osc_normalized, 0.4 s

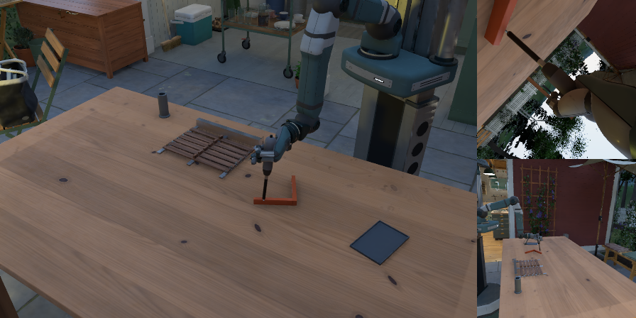R 661 105 180, 91 -41 -3, 40 91 -4, 0, tips 35 64 102, 20 39 67, 6 36 68. Base. Camera 1239 1015 880, -43 -71 -55, -85 52 -1

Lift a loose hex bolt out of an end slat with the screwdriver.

[0.000, 0.000, 0.000, 0.000, 0.000, 0.000, 1.00, 0.000, 0.000, 0.000, 0.000, 0.000, 0.000, 0.000, 0.000, 0.000, 0.000, 0.000, 0.000]
